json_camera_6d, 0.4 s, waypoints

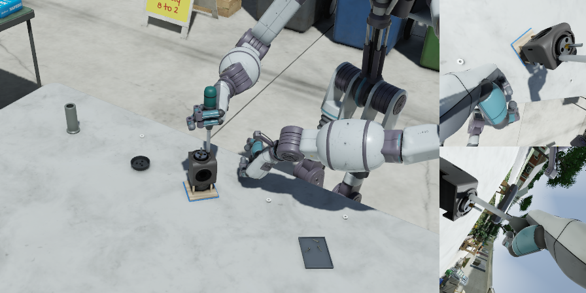R -100 -81 1506, -90 24 -36, 43 52 -74, 0, tips 47 73 130, 29 47 86, 7 46 84. L 82 20 1709, -33 -35 88, 27 -93 -27, 8, tips 25 -38 134, 26 -79 135, 9 -55 93. Base. Camera 1112, 5 -80 -60
{"right": {"position": [-0.100, -0.081, 1.506], "rotation": [-0.007, 0.820, 0.573, 0.429, 0.520, -0.739], "gripper": 0.000, "thumb": [0.047, 0.073, 0.130], "index": [0.029, 0.047, 0.086], "middle": [0.007, 0.046, 0.084]}, "left": {"position": [0.082, 0.020, 1.709], "rotation": [-0.905, -0.144, -0.402, 0.266, -0.926, -0.267], "gripper": 0.008, "thumb": [0.025, -0.038, 0.134], "index": [0.026, -0.079, 0.135], "middle": [0.009, -0.055, 0.093]}, "base": [0.000, 0.000, 0.000]}

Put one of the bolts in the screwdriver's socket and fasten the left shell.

{"right": {"position": [-0.099, -0.079, 1.508], "rotation": [-0.022, 0.821, 0.570, 0.433, 0.522, -0.735], "gripper": 0.000, "thumb": [0.046, 0.077, 0.128], "index": [0.031, 0.057, 0.071], "middle": [0.009, 0.054, 0.074]}, "left": {"position": [0.082, 0.020, 1.707], "rotation": [-0.902, -0.149, -0.406, 0.271, -0.926, -0.263], "gripper": 0.009, "thumb": [0.025, -0.038, 0.134], "index": [0.026, -0.079, 0.135], "middle": [0.009, -0.055, 0.093]}, "base": [0.000, 0.000, 0.000]}
